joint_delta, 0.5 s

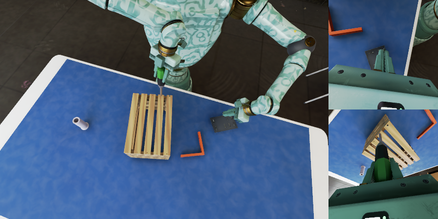R joints 138 21 -115 125 131 -88 154, 375 -99 357, 24 -17 -95, 57 82 0, 34. L joints 77 58 -93 93 -90 75 -103, 442 253 142, -14 -49 -86, -96 27 0, 2. Torso joints 360. Base. Camera 766 -79 910, -40 0 -92, -4 100 2

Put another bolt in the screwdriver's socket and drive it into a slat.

R497501498501494503502490 L445568576565602373661499 B500500500
